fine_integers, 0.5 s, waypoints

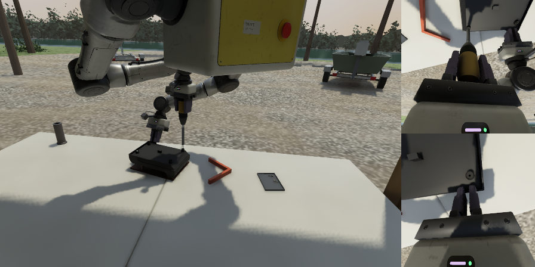R 466 0 839, -24 41 -88, 87 50 0, 9. L 311 -59 1026, -1 0 -100, 96 29 -1, 37. Base. Camera -399 413 1287, 72 -57 -40, -61 -79 3
46610,28,83904,-13513,-23329,-3349,931,31063,-5892,102612,-18647,-25215,65,3659,0,0,0

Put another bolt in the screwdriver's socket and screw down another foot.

46379,-32,83236,-13552,-23383,-3278,969,31242,-5809,101974,-18645,-25211,65,2669,1,5,1
